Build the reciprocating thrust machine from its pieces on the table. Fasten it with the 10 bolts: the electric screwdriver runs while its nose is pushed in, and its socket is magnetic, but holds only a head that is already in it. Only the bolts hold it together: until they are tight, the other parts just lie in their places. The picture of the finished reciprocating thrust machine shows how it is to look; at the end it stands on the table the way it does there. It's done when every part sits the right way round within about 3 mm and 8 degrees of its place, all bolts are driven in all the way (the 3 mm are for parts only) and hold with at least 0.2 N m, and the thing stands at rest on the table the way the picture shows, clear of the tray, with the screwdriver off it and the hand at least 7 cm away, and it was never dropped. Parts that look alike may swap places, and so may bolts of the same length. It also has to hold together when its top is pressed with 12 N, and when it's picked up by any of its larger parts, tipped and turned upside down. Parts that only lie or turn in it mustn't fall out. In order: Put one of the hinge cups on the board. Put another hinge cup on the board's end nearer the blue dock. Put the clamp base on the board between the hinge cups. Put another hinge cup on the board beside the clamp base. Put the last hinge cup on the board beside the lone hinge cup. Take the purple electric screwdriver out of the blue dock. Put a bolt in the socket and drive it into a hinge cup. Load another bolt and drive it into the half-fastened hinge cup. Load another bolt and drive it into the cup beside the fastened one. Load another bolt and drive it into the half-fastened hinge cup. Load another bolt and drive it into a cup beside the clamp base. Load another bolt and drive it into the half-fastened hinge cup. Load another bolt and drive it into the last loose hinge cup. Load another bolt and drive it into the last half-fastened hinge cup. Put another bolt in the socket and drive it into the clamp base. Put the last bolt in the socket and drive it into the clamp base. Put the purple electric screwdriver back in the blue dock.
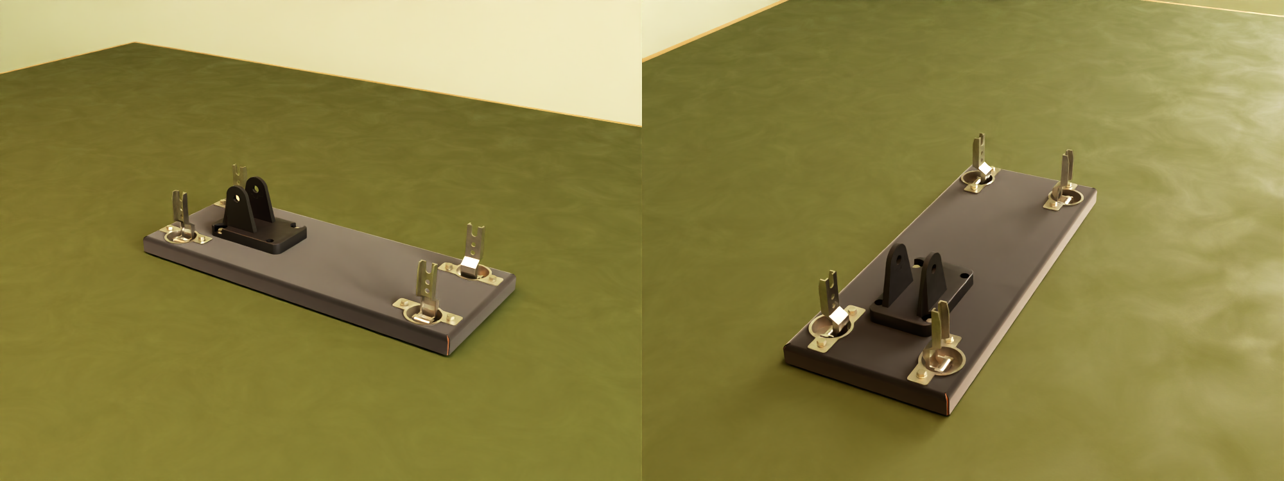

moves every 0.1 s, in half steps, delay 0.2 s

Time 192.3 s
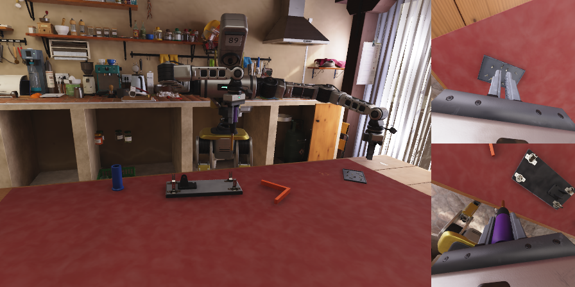C517 R524564546500600500442500419030e453511536 L687604548499600500477500403010e647534606

R509498504
hold
hold
hold
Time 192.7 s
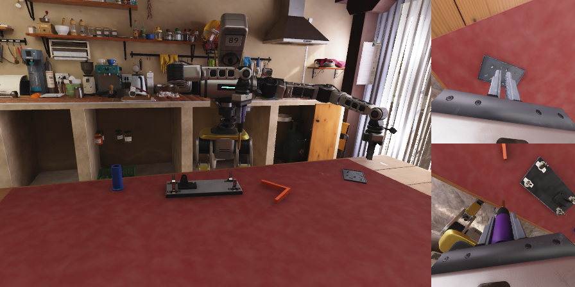C517 R531564549500600500447500415030e460511536 L687604548499600500477500403010e647534606

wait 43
L491504496499510498500
L476510491498524497503
L459518482494544494503
L443526473493562492496
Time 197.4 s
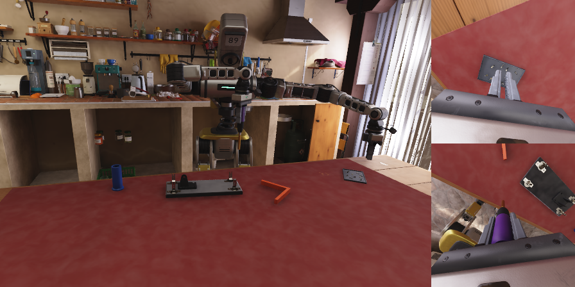C517 R531564549500600500447500415030e460511535 L687604548500600500474499403010e647534606

L437532472495566491500
L439536475496560493500
L455538482497546495500
L472540488498528497500
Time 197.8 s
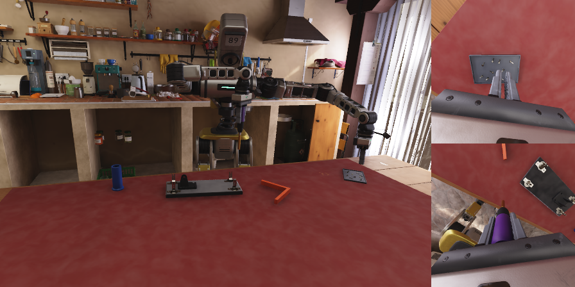C517 R531564549500600500447500415030e460511535 L675610543504600495438499422008e647533609

L487538494499514498500
L494532497
L499520498
hold
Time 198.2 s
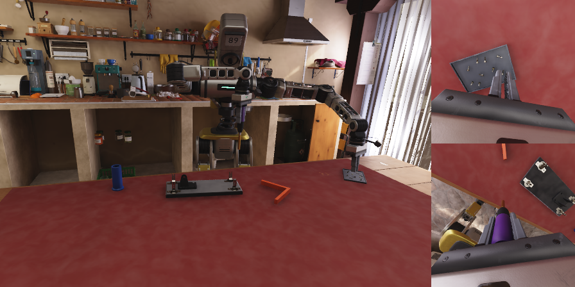C517 R531564549500600500447500415030e460511535 L668618540506600492421500439008e647535608

hold
hold
hold
hold
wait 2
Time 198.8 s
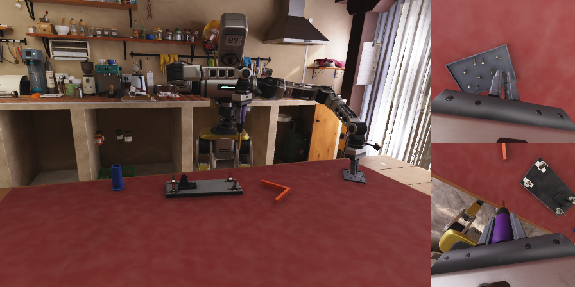C517 R531564549500600500447500415030e460511535 L668621540506600492421500439008e647536607

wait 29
L500502500
L499512498
L501524497499498498500
L501524497
L500518500500498500500
L498516501
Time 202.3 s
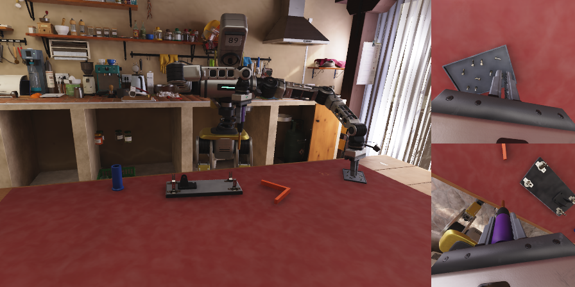C517 R531564549500600500447500415030e460511535 L668623540506599492421500439008e646537606

L501514502
L501508502
hold
L500504500
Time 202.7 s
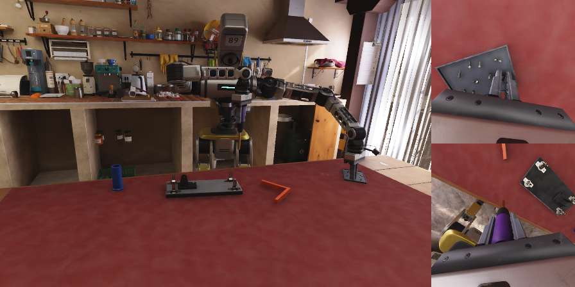C517 R531564549500600500447500415030e460511535 L668627540506599492422500438008e646538605

hold
hold
hold
L500504500500500500492
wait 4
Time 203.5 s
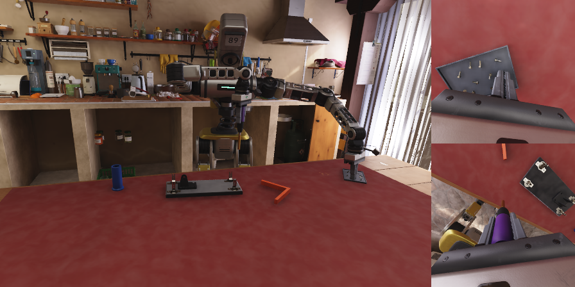C517 R531564549500600500447500415030e460511535 L668627540506599492422500438002e646538605

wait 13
R502500499 L500502500
R504500486500508500500 L500486500
R508500470500518500500 L499466498
R508500451500530500500 L495442499
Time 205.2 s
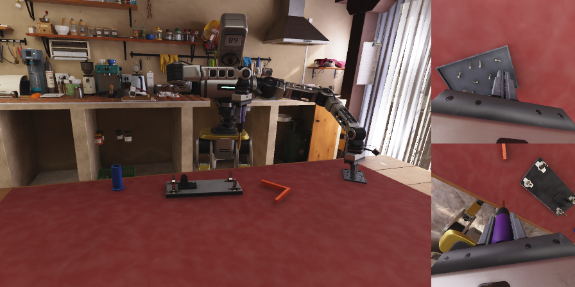C517 R531564548500600500447500415030e460511535 L668627540506599492422500438002e646538605

R512502437500538500500 L485430497500498504500
R517504437500536500500 L458440495504494514500
R521506448499528498500 L424464493507490524500
R524508465499516498500 L403484489511486531500
